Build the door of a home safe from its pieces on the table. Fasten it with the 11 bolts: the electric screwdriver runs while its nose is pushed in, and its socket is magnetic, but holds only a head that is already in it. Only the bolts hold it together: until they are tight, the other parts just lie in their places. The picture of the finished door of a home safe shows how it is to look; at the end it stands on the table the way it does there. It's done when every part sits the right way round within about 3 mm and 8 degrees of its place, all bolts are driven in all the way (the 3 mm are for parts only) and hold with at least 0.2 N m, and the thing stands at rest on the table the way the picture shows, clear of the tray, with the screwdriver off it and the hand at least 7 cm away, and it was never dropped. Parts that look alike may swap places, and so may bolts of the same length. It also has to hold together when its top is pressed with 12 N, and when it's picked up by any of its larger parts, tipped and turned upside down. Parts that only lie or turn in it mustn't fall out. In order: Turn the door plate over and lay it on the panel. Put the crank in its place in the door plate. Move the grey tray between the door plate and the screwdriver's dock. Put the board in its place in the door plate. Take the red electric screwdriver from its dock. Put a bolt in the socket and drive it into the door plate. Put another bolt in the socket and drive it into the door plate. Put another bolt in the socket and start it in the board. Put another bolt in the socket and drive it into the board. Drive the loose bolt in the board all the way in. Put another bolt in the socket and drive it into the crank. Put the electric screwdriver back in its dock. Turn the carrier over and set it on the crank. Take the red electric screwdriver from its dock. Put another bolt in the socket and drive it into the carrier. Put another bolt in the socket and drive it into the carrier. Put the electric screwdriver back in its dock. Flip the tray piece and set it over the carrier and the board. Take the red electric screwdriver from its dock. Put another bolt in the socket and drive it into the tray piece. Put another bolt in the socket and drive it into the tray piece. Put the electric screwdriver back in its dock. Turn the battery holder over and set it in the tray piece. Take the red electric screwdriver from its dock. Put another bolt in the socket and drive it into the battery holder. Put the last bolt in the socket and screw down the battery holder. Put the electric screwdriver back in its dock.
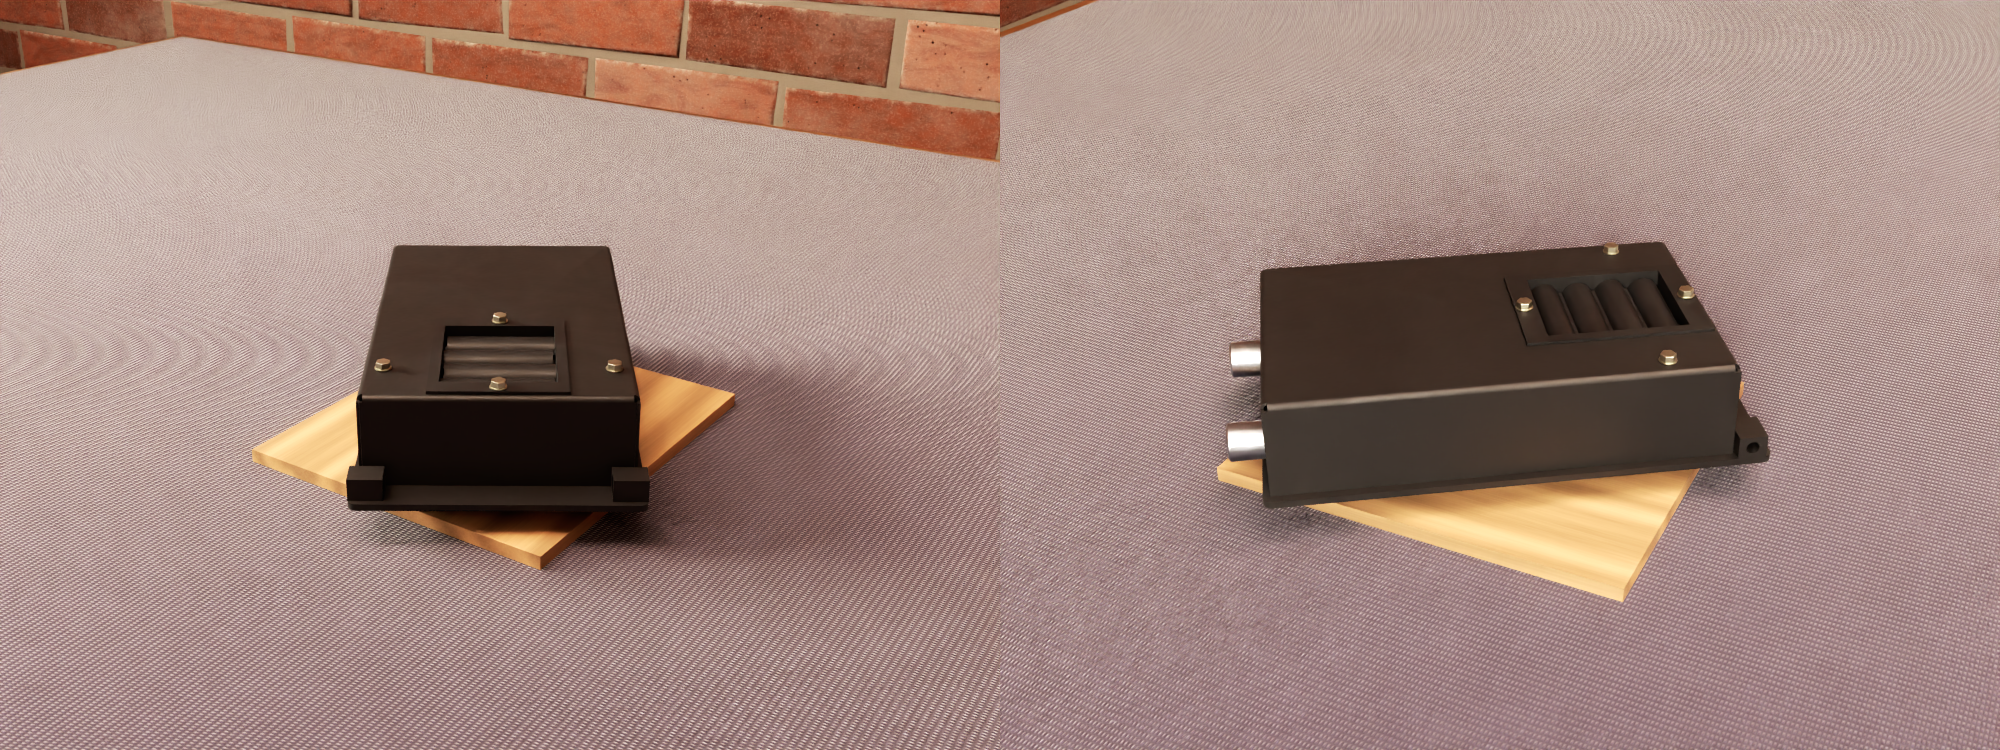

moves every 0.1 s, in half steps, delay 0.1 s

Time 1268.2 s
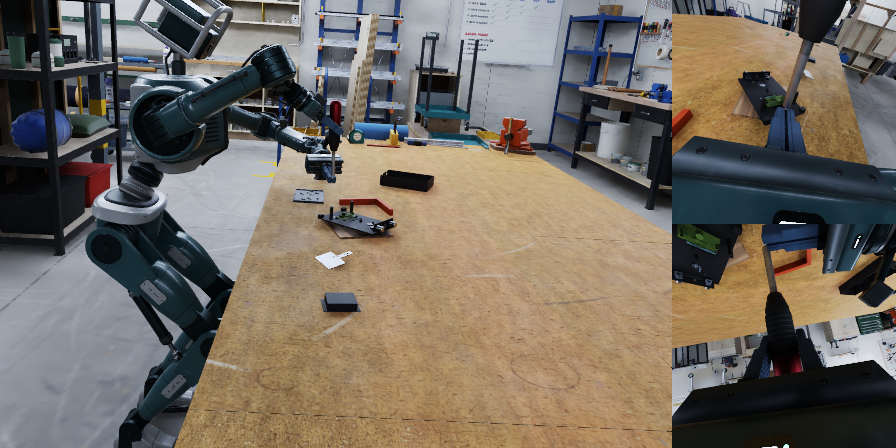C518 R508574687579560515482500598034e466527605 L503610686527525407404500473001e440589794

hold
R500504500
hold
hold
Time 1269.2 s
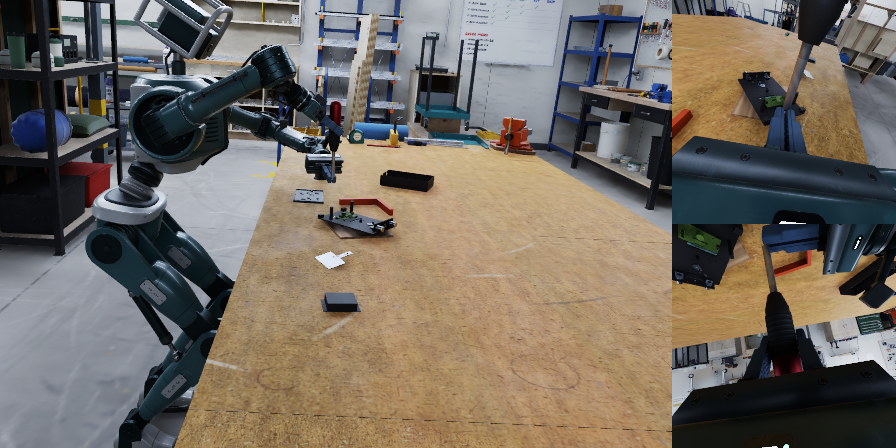C518 R508574687579560514482500598034e466527605 L504609686527525407404500472007e440589794

hold
hold
hold
R499496502
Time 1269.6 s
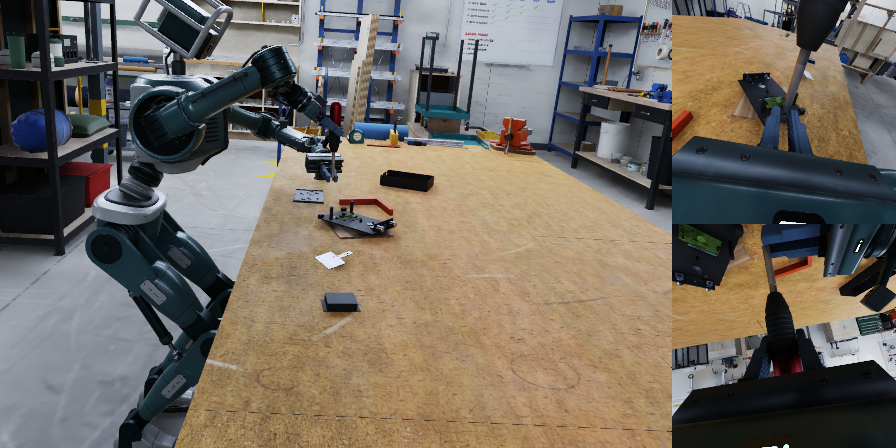C518 R508575687578560514482500598034e466527605 L503609686527524407404500472012e440589794

hold
hold
R498496499
R498494499
R501488498 L499500502498498499500
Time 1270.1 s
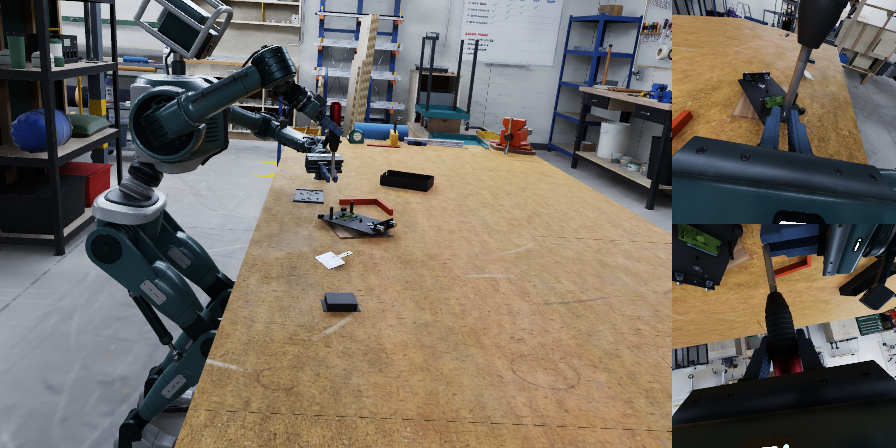C518 R508574687579560514482500598034e466527605 L503609686527524407404500472012e440589794

R501480498 L499498504494498498500
R508480488 L498496511491498496500
R518488473 L496494514486496496500
R532506452 L496490517483496493500
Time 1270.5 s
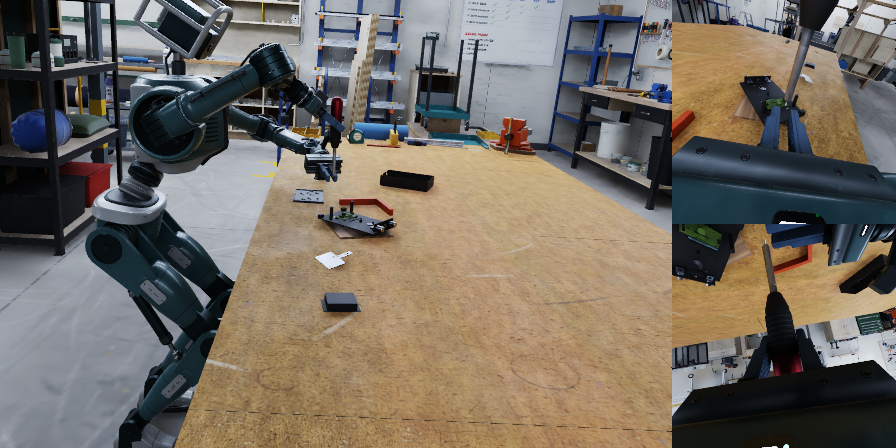C518 R510571684579560514482500598034e465526601 L503608688529517406405500470012e436593795

R544524433 L497490519481496492500
R550534425 L496492517484496494500
R551536426 L497494512488496497500
R544542438e492530451
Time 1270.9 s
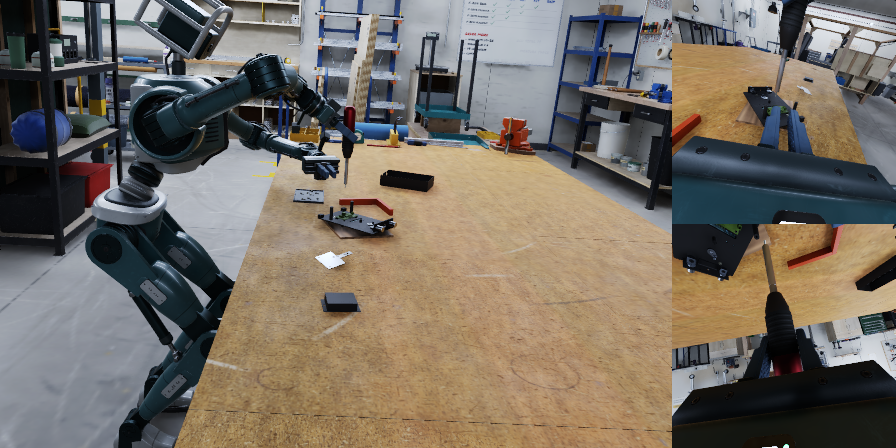C518 R520578669578560515482500598034e464533587 L502607692533505406406501467012e429600795

R536552449
R520552470
R506546487
R500530500
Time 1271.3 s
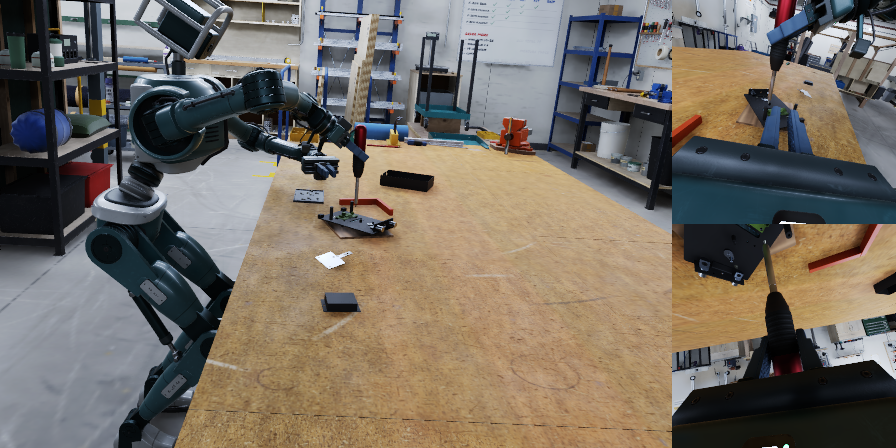C518 R525589662579560515482500598034e464540582 L502607692533504406406500467012e429601795

R500518500
R500506500
hold
hold
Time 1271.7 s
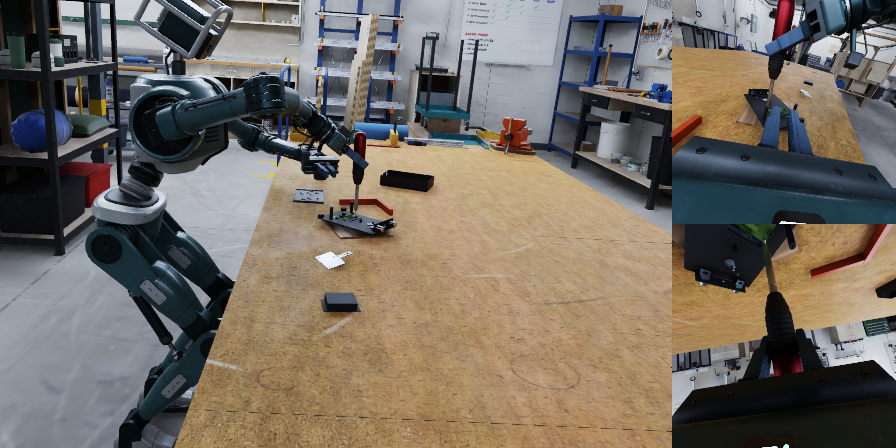C518 R526592662578560514482500598034e464541582 L502607692533504406406500467012e429601795

hold
hold
hold
hold
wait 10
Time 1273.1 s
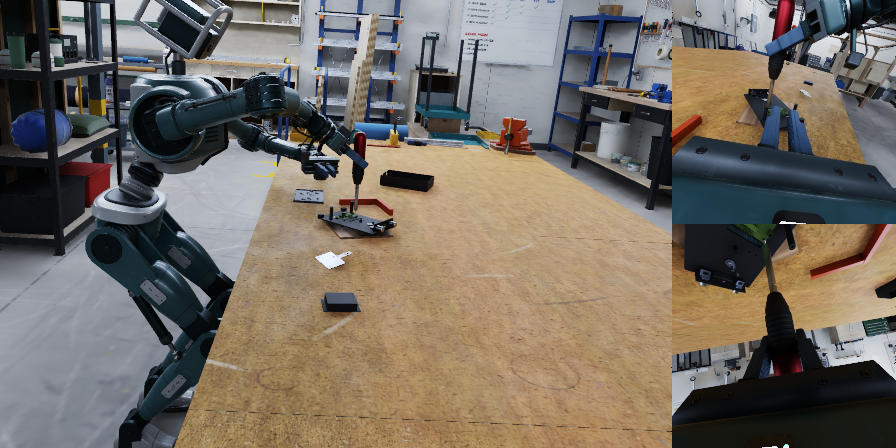C518 R526592662578560514482500598034e464541582 L502607692533504406406500467012e429601795

hold
hold
hold
hold
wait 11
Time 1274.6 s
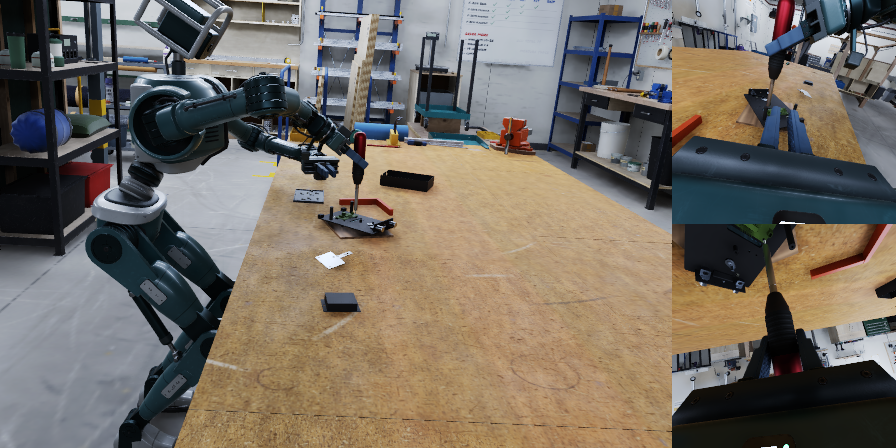C518 R526592662578560514482500598034e464541582 L502607692533504406406500467012e429601795

hold
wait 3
R500500500
R503504499
R503508499
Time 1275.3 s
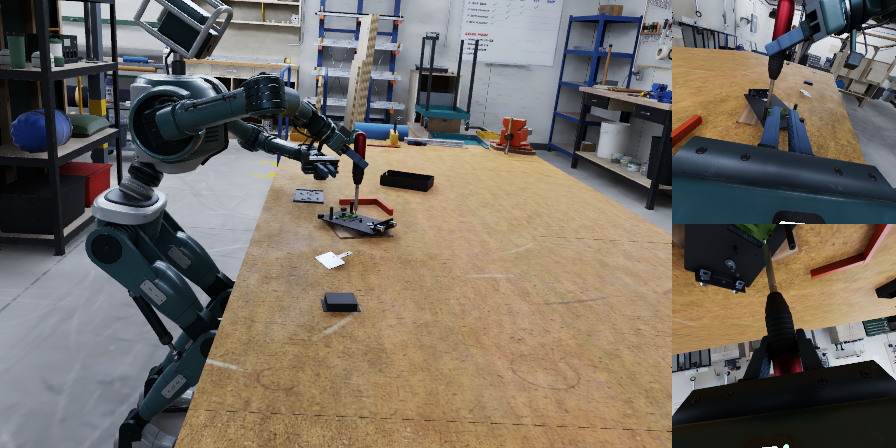C518 R526592662579560514482500598034e464541582 L502607692533504406406500467012e429601795

R503508499
R500506500
R498504499
R498504499
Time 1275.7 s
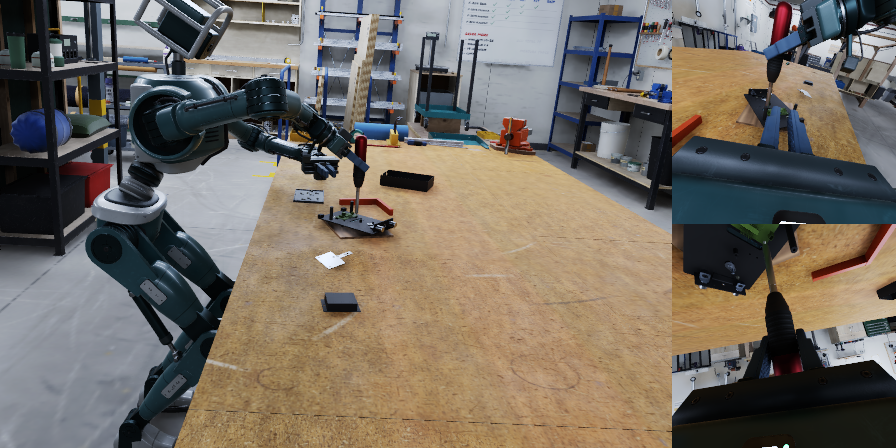C518 R526594662579560515482500598034e465542582 L502607692533504406406500467012e429601795

R500504500
R500504500
R500506500
R500498500
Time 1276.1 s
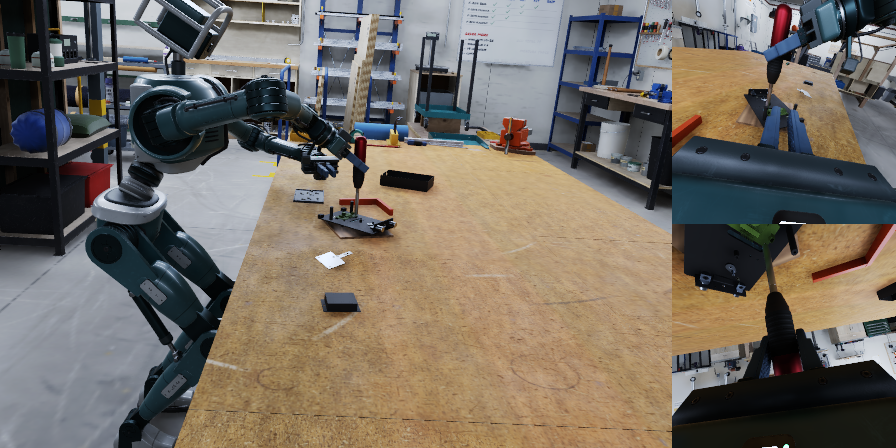C518 R526594662578560514482500598034e465543582 L502606692533504406406501467012e429601795

R500498500
hold
hold
hold
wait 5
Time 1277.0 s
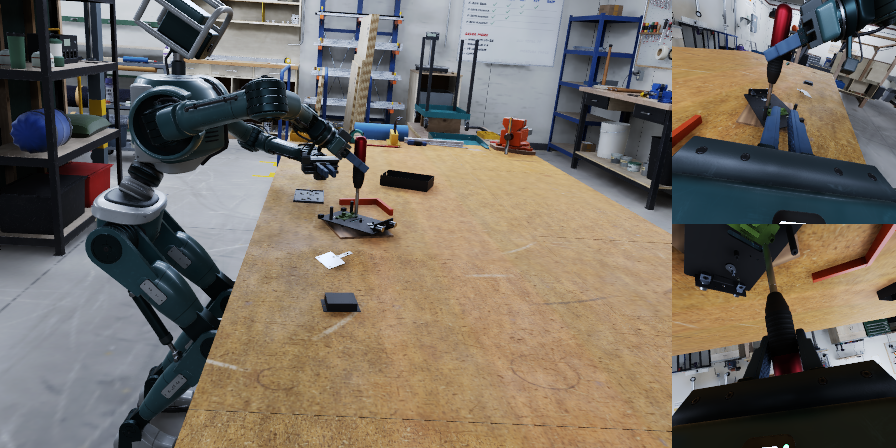C518 R526594662578560514482500598034e465543582 L502606692533504406406500467012e429601795

hold
R502500501
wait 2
R499502502
hold
R497502501
R498500499
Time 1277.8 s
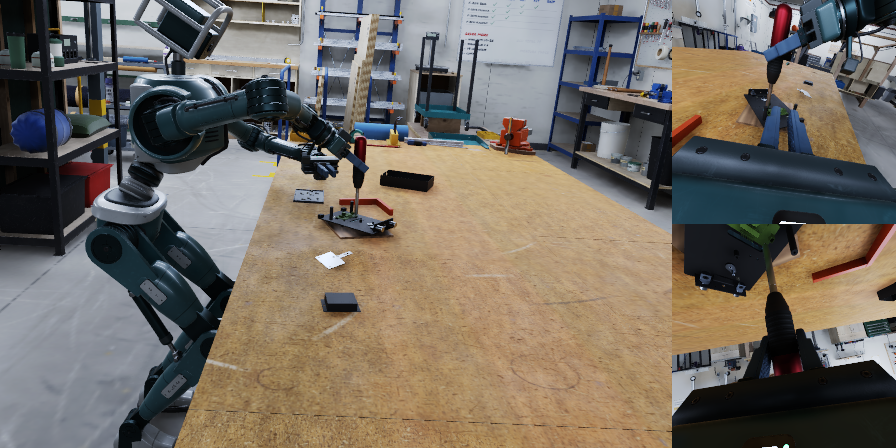C518 R526594662579560514482501598034e465543583 L502606692533504406406500467012e429601795

R499502497
hold
R501500498
R503502499
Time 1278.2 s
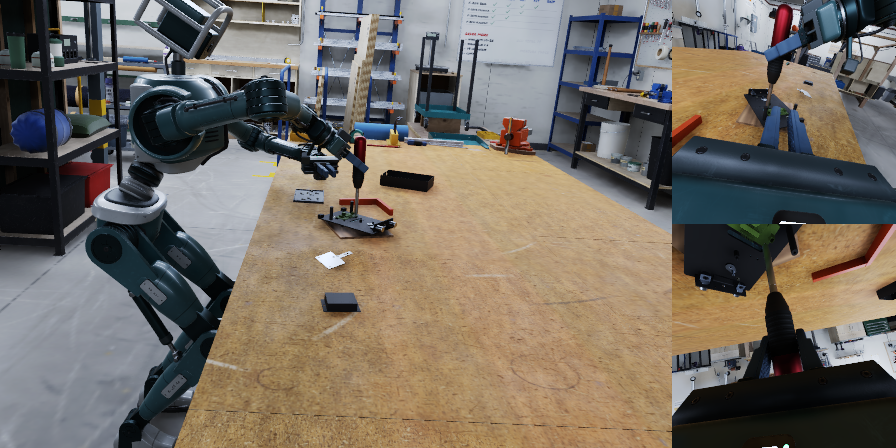C518 R526594661579560515482500598034e465543582 L502607692533504406406500467012e429601795

R504500501
hold
R502500501
hold
R500500500
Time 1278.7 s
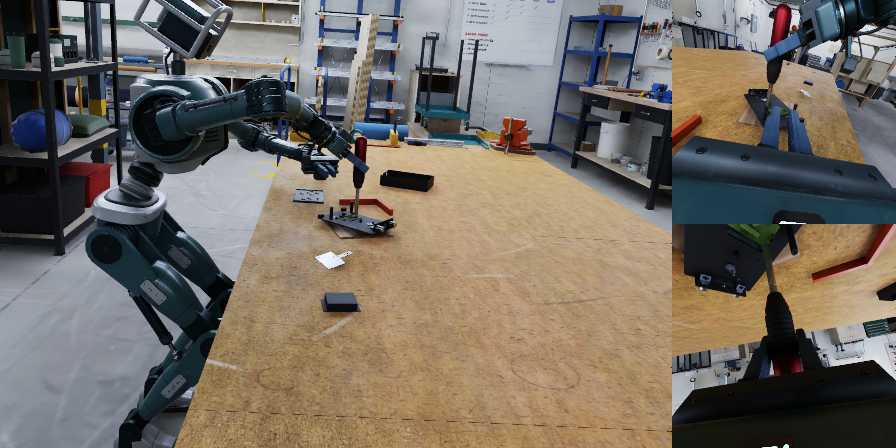C518 R526594662578560514482500598034e465543582 L502606692533504406406500467012e429601795

hold
R500500500
hold
hold
Re509554487
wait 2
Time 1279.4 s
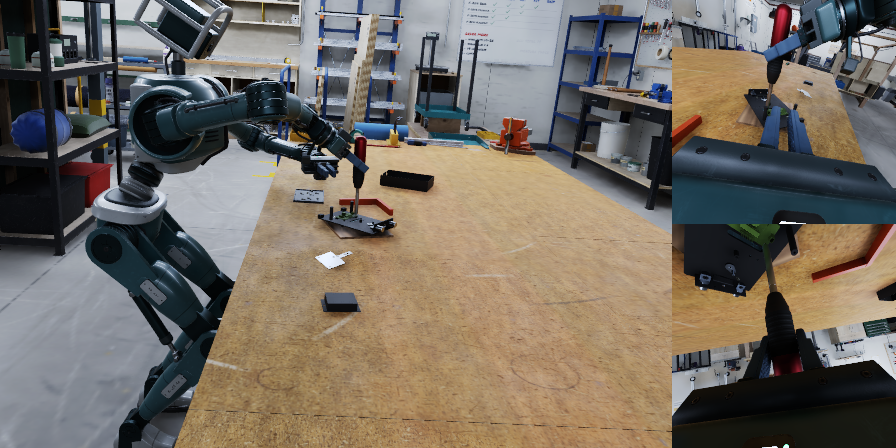C518 R526594662579560514482501598034e466547581 L502606692533504406406500467012e429601795

hold
hold
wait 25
R500502500
R500506500
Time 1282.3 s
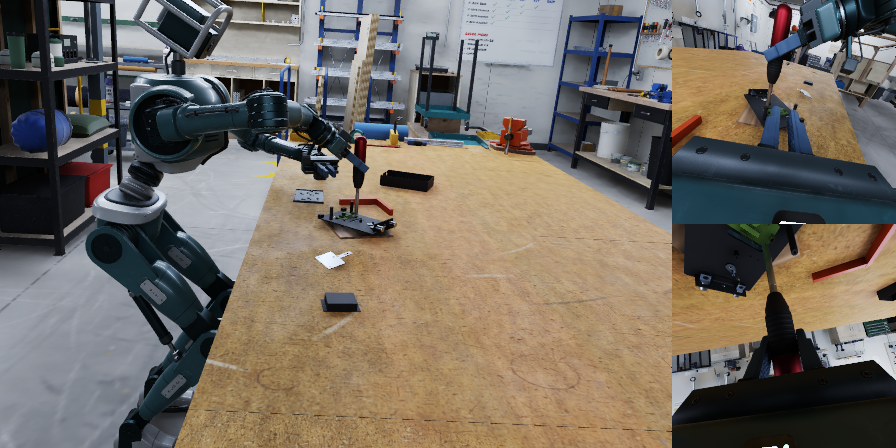C518 R526594662578560514482500598034e466550581 L502606692533504406406500467012e429601795

R498508499
R498508499
R500508500
hold
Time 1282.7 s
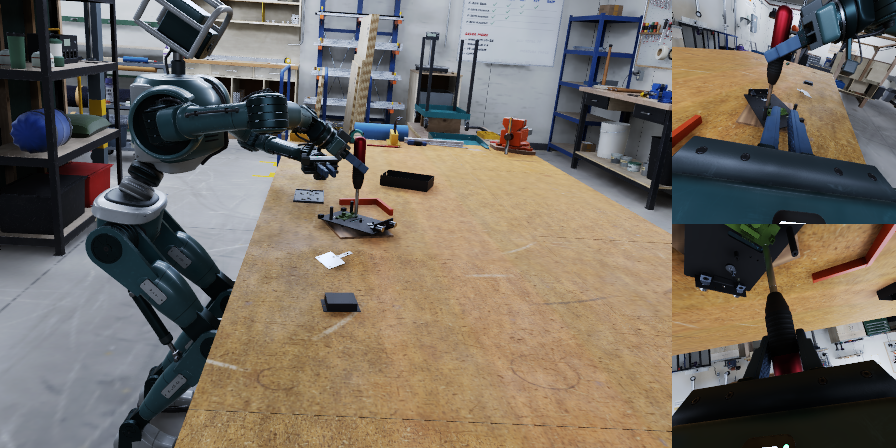C518 R526595662579560515482500598034e466550581 L502606692533504406406501467012e429601795

hold
hold
hold
hold
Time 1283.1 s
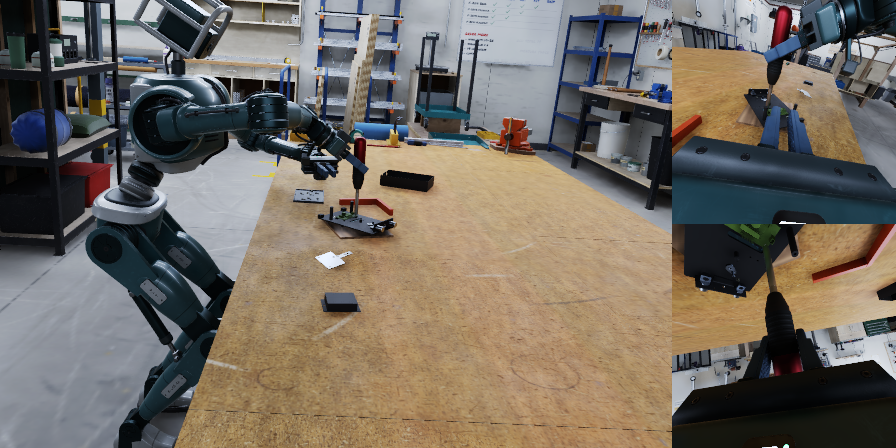C518 R526595662579560514482500598034e466550581 L502606692533504406406500467012e429601795

hold
hold
hold
hold
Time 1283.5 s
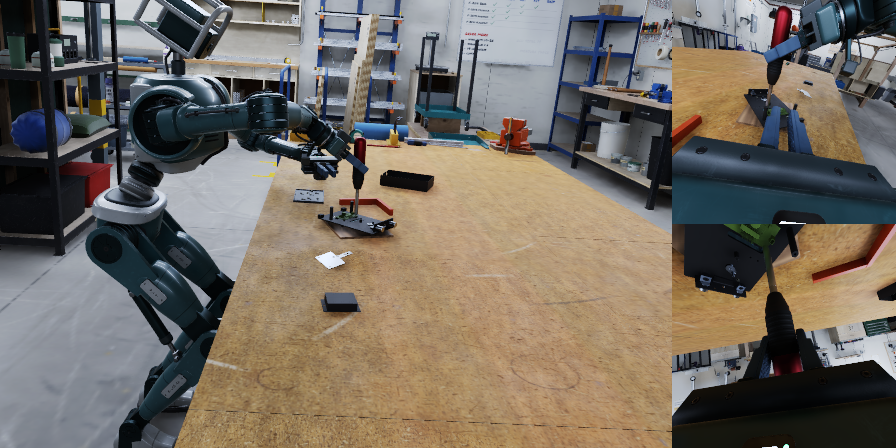C518 R526595662579560514482500598034e466550581 L502606692533504406406500467012e429601795

hold
hold
hold
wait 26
R500504500 L498502506504500498500
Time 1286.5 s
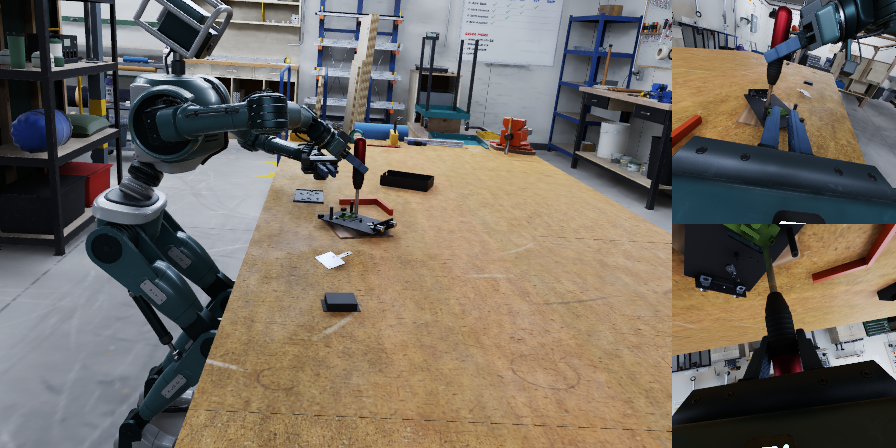C518 R526595662579560514482500598034e466550581 L502606692533504406406500467012e429601795

R500502500 L497502512509500494497
R500500500 L494506520519502489506
R502498501 L491512525532504481500
R500496500 L488518533549510470500
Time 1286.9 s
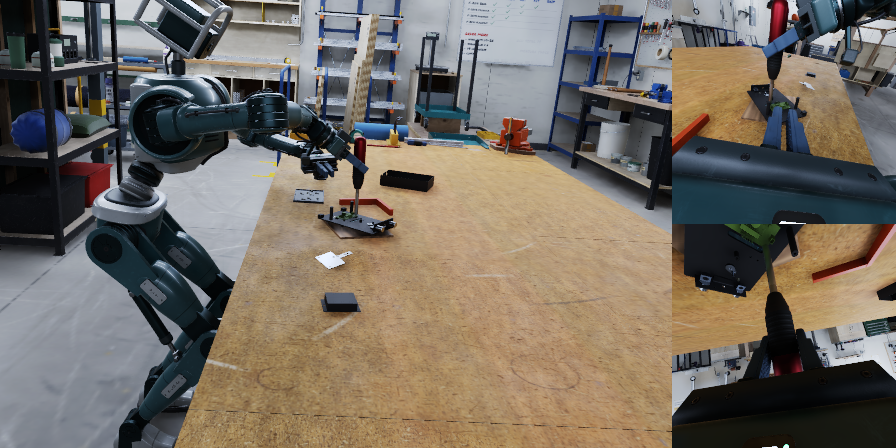C518 R526595662579560514482500598034e466550581 L501608696532515407406514469008e428594798

R500494500 L488524540562516462500
R500492500 L488526543568522459500
R499486502 L488528543570526460500
R497472501 L486528543570532463500
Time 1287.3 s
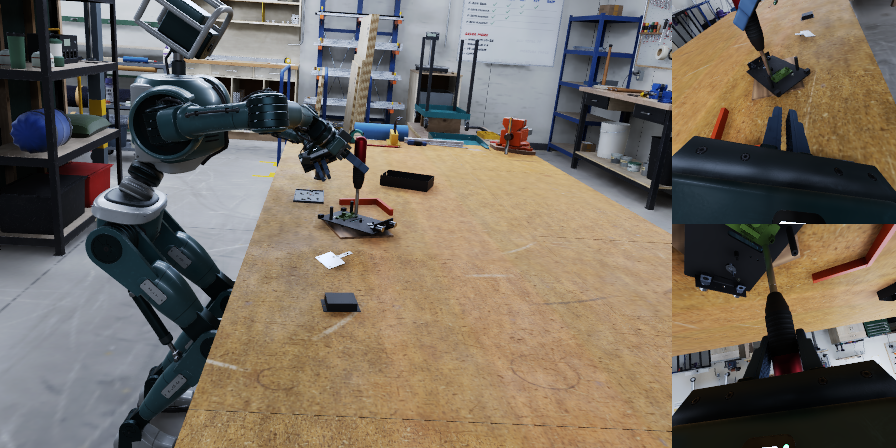C518 R526594662578561514482500598034e466550581 L498613704529546416412546495008e429584802

R496460502 L486526543568538466500
R492444509 L487524542565542471500
R483430515 L487522542563546477500
R468424522 L487520544562550483500
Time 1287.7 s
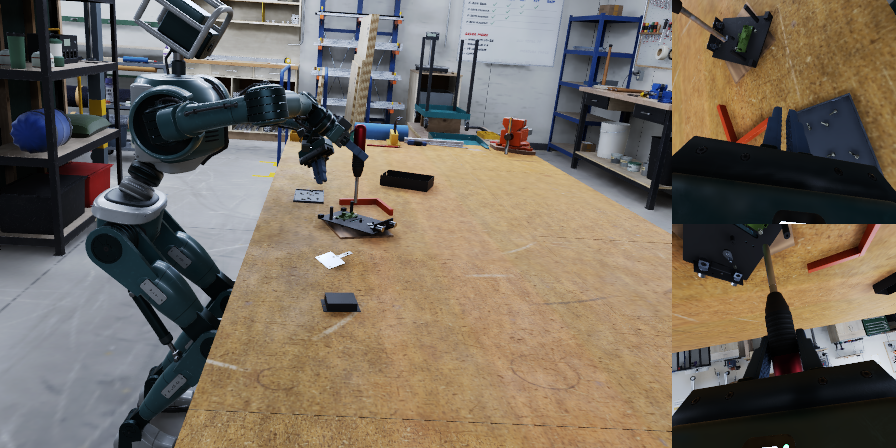C518 R525584663578560514482500598034e465546581 L495618713522576440431556545008e432577802

R458428530 L486520546562554486500
R453434534 L485520548560560492500
R453444534 L483520547557562497500e542480477
R463458526e494466523 L485524541551556503500
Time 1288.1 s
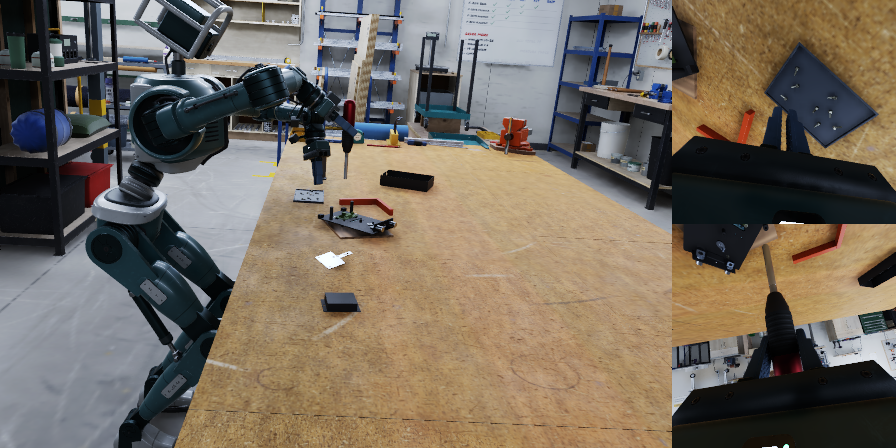C518 R516569669578560515482500598034e464537585 L492622723511596473465530589008e439575798

R477472516 L488526536543548504500e533494476
R490486508 L492524523528534504500
R496498502 L494526513517520504500
L498520506509508501500
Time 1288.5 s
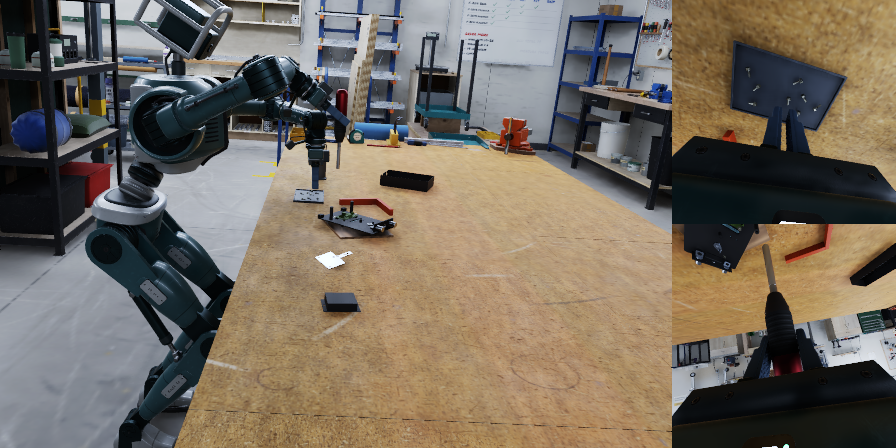C518 R511565672578560514482500598034e463532589 L490628730504600497495503600008e446572794

L499516502
hold
L498504499
hold
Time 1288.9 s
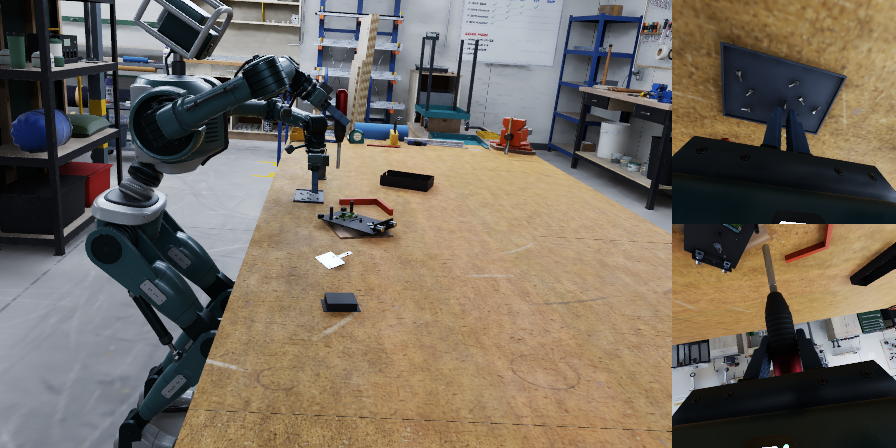C518 R511565672578560515482500598034e463532589 L490630731504600500497500600008e446573793

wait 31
L500502500
L500506500
L500510500501500503500
L500510500
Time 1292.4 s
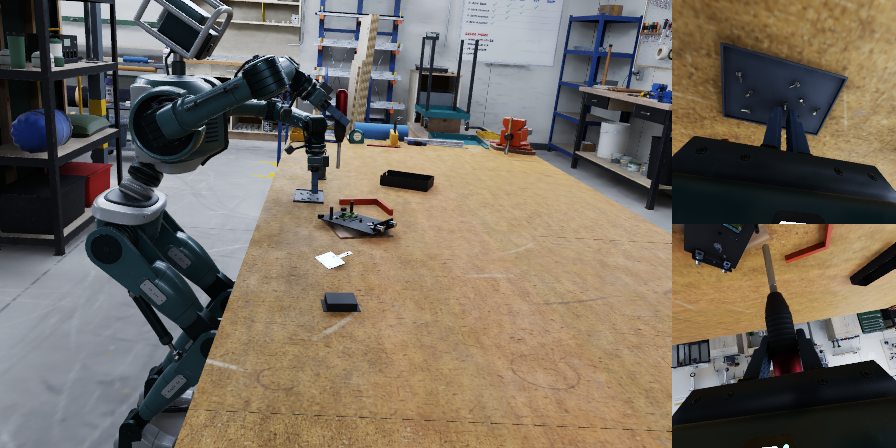C518 R511565672578560514482500598034e463532589 L490631730503600500497500600008e447574793

L500508500500500500500
L500506500
L500506500
L500508500
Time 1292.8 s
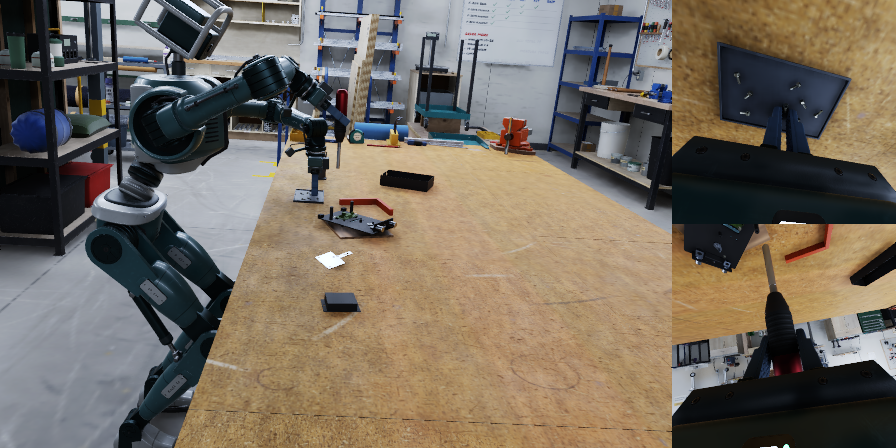C518 R511565672578560514482500598034e463532589 L490633730503600500497500600008e447575793

L500500500
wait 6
L500500500500500500492
hold
hold
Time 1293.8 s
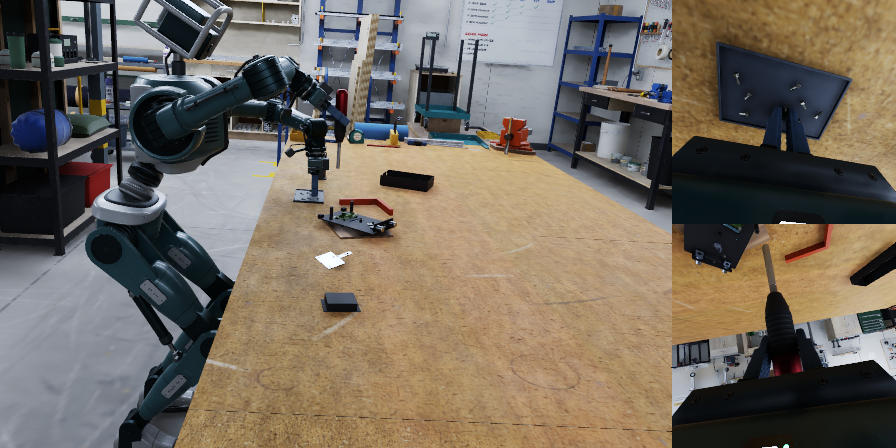C518 R511565672578560514482500598034e463532589 L490633730503600500497500600003e447575793

hold
hold
hold
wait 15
L500496500
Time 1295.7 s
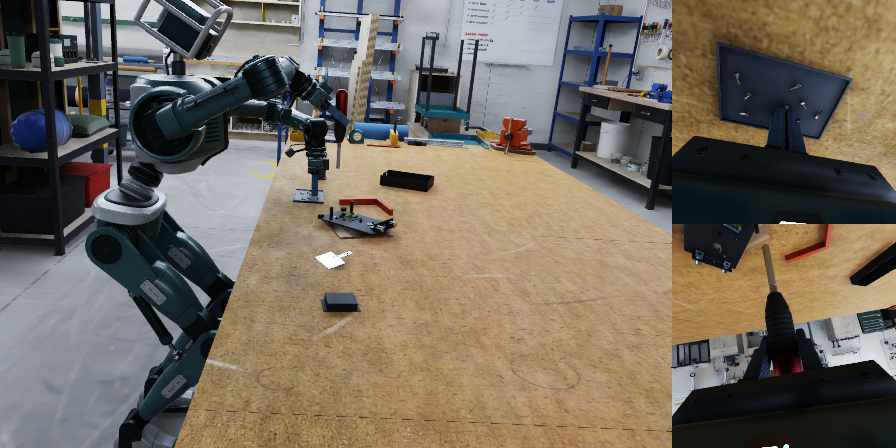C518 R511565672578560514482500598034e463532589 L490633730503600500497500600002e447575793

L500488500
L501478496494494498500
L503470485485482497500
L505468474475468498500
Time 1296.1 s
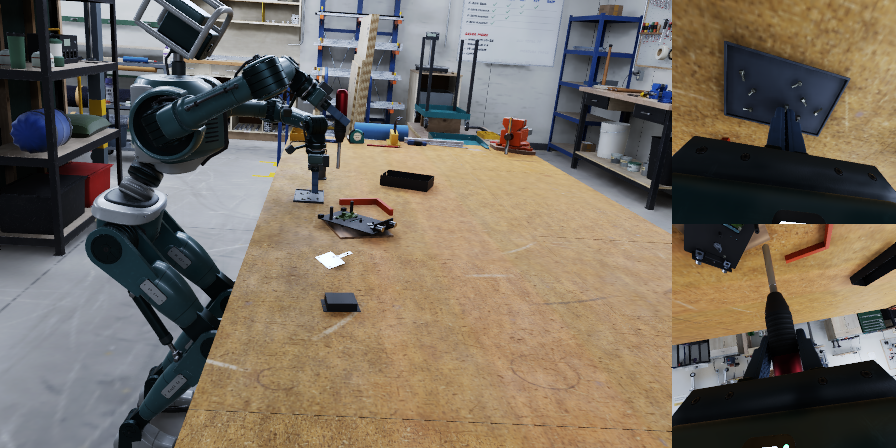C518 R511565672578560515482500598034e463532589 L490630730504600497493503600002e446574793

L510472463462452499500
L513476456453442502500
L515478452448438506500
L515480452445436511500
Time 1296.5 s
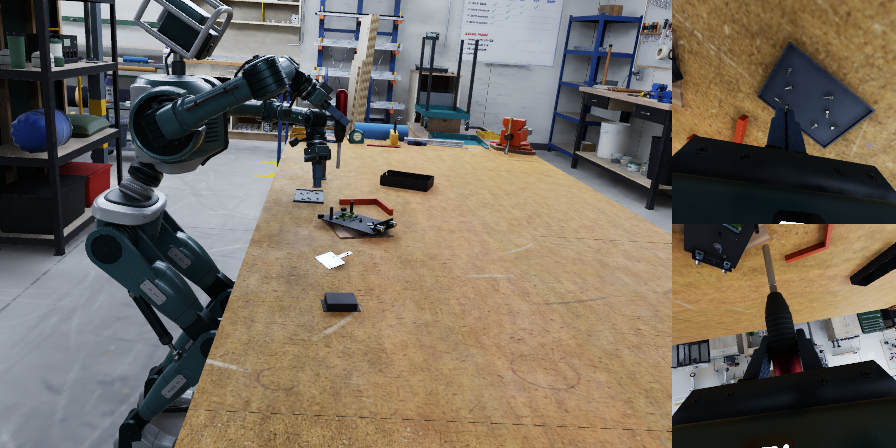C518 R511565672578560515482500598034e463532589 L493624721509595470457531585002e442575796

L515480452441438516500
L513478451441444521500
L514476454442450526500
R498498503 L514476457441454531500e483514508
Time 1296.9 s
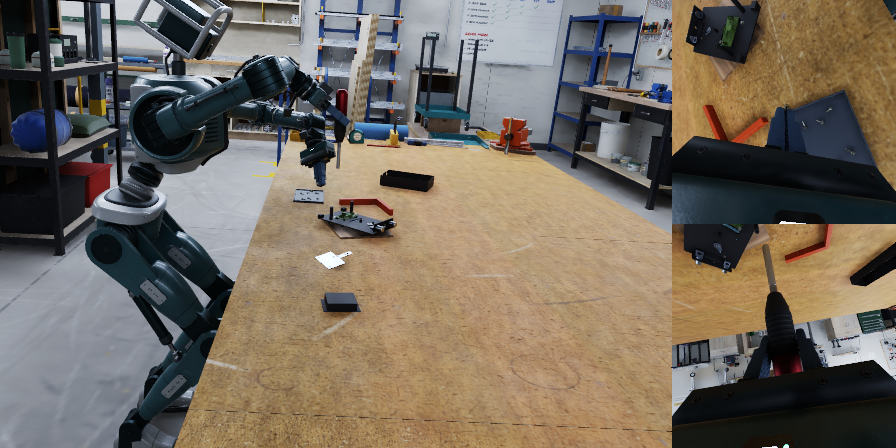C518 R511565672578560515482500598034e463532589 L496619709519574435420549533002e435580800

R497498512 L514476457440456537500
R493500524 L514474457438460538500
R490500541 L515474455436466542500
R486504550 L515478455442472541500
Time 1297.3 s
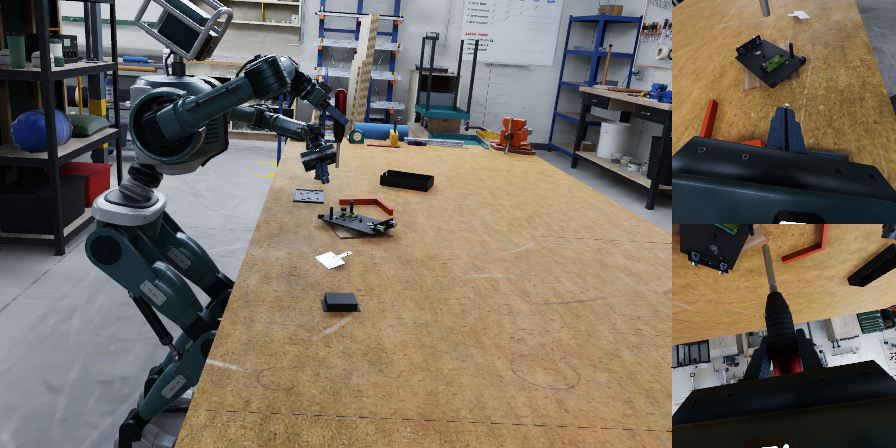C518 R510565677578560514482500598034e465531594 L499613700524544414405527487002e433585800

R486510553 L515480455451480537500
R488514543 L514482457466488526500
R494518527 L512486457479494513500
R497516512 L509490465491496506500
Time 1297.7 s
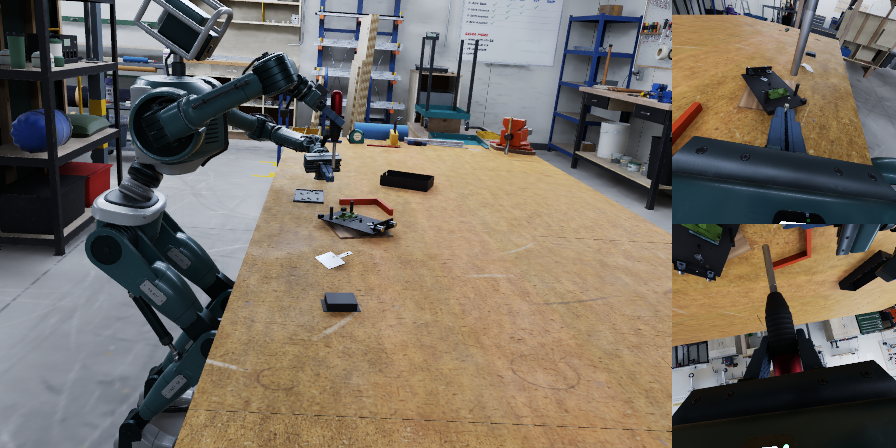C518 R508568686579560514482500598034e467531602 L502610692527526407404502473002e435591796

R499512504 L507494476
R500508500 L503496485
hold
L499498497
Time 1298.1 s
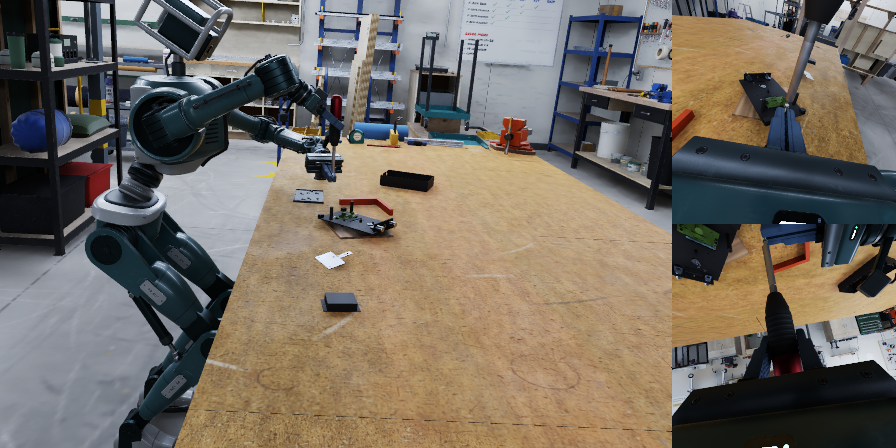C518 R508570687578560514482500598034e468532604 L504609687527524407404500472002e439593794

L500498500
hold
hold
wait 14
R500504500
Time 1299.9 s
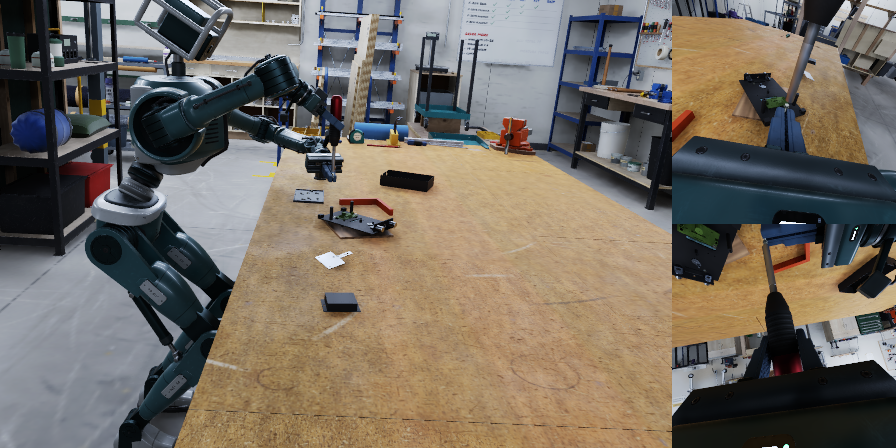C518 R508570687579560514482500598034e468532604 L504609687527524407404500472002e439592794

R500508500
R500508500
R500504500
R498504499
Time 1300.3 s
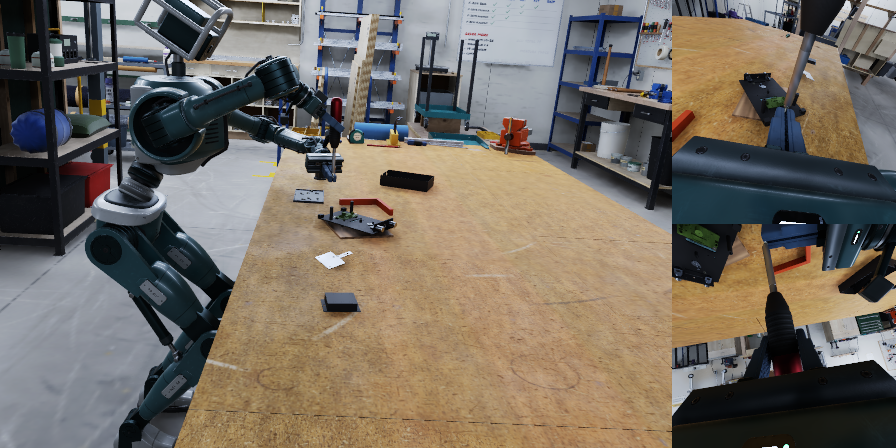C518 R508572687579560514482500598034e468533604 L504609687527524407404500472002e439592794

R498506499
hold
L500496500498500499500
hold
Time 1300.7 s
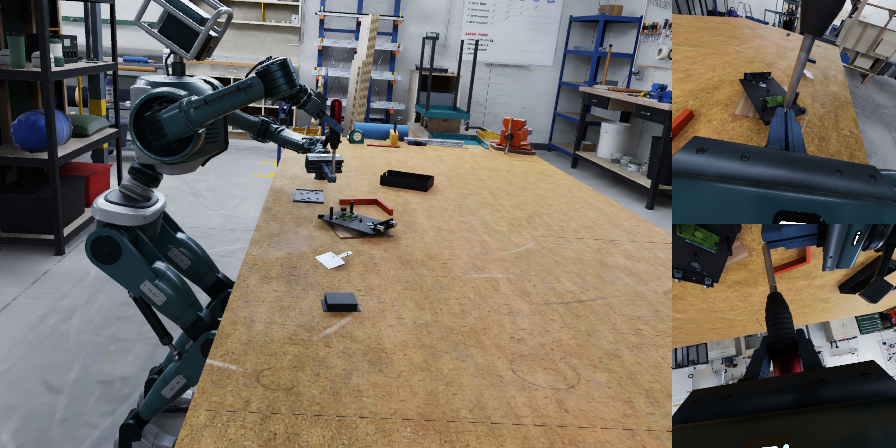C518 R508573687579560515482500598034e469533604 L504609687527524407404500472002e439592794

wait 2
R500504500499500502500
R500506500
R498508499
R498510499
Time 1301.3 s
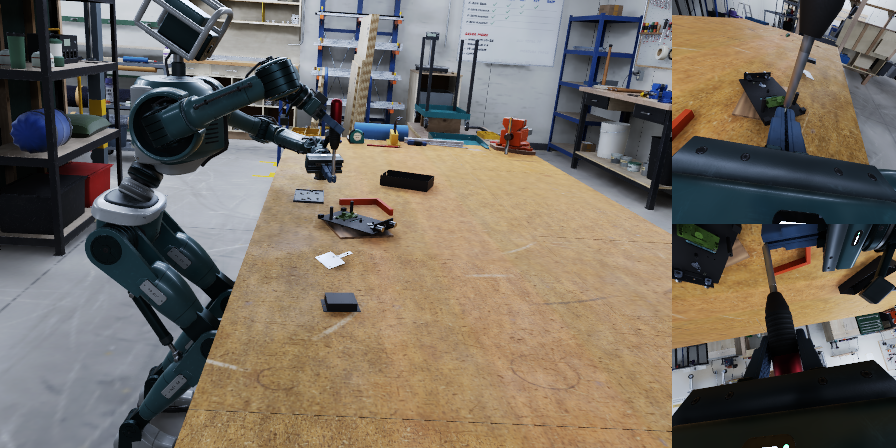C518 R508573687579560515482500598034e469533604 L504609687527524407404500472002e439593794

R500512500
R500510500
R498508499
R498506499
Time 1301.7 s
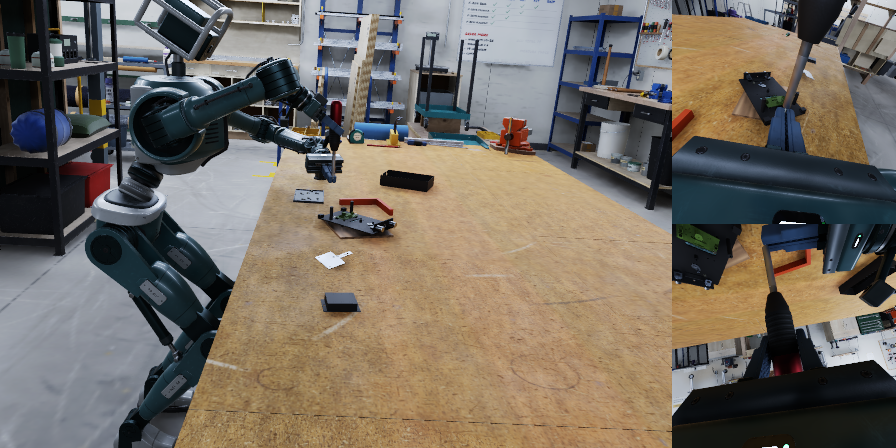C518 R508574687579560515482500598034e469533604 L504609687527525407404500472002e439592793

hold
R500504500
R500502500
hold
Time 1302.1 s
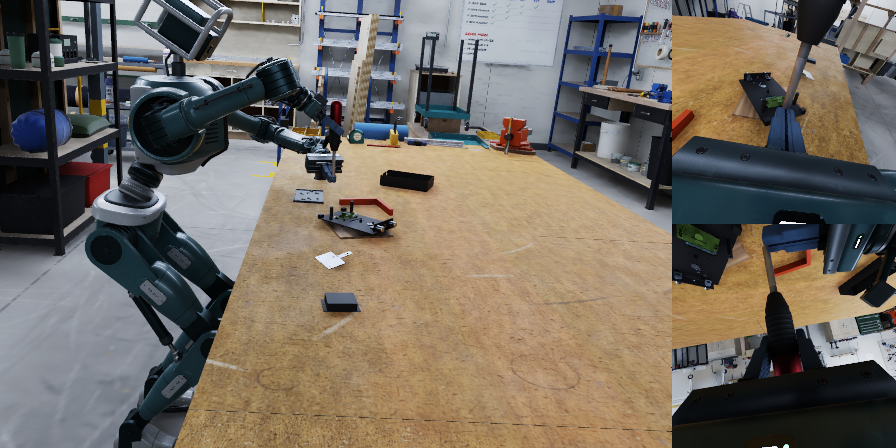C518 R508574687579560515482500598034e469534604 L504609687527524407404500472001e439593794

hold
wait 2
L500496500497500501514
L500498500498500499510
L498498499500500500500
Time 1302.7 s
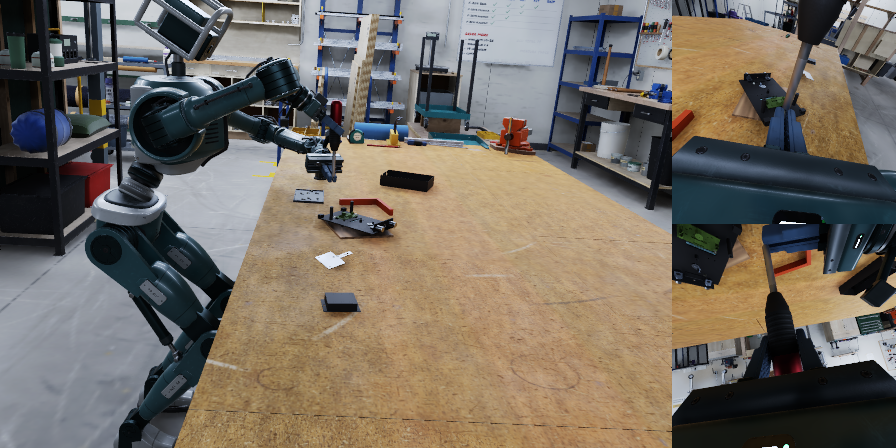C518 R508574687578560515482500598034e469533604 L504609687527524407404500472008e439593793

R499500502
hold
hold
hold
L500502500
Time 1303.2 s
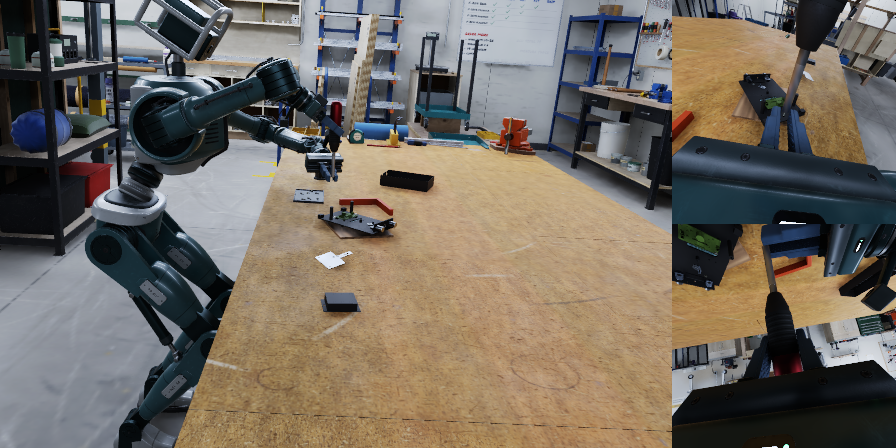C518 R508574687578561514482500598034e469534604 L504609687527524407404500472012e439593794

R500496500
R500494500
hold
R499490497 L499500502498502499500
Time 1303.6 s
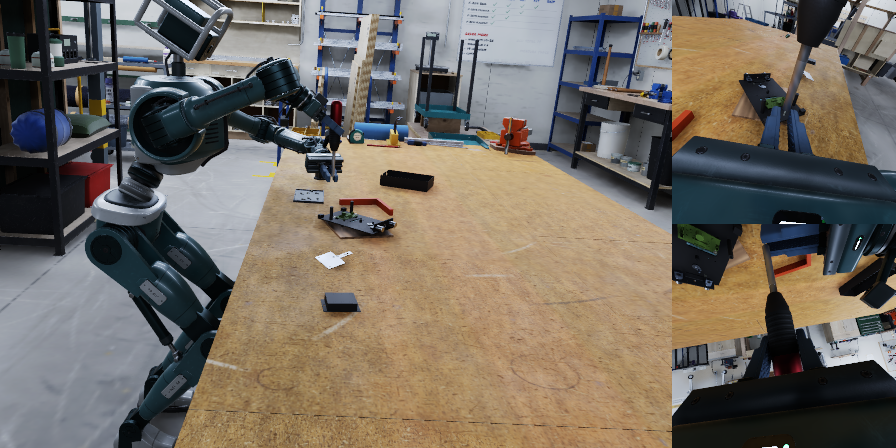C518 R508574687578561514482500598034e469533604 L504609687527524407404500472012e439593793

R501480496 L498498503496502499500
R501480484 L497496508491502499500
R502490468 L494492513485506497500
R506506444 L492490516481508497500
